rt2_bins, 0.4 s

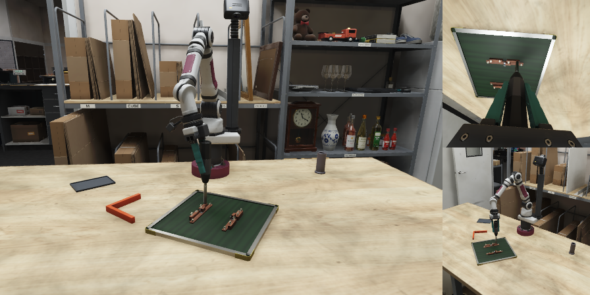R 362 -53 906, 17 25 -95, -84 54 0, 33. Camera 1264 -126 1212, -96 13 -25, 13 99 2

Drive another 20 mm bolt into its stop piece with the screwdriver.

0 137 123 134 137 144 129 251
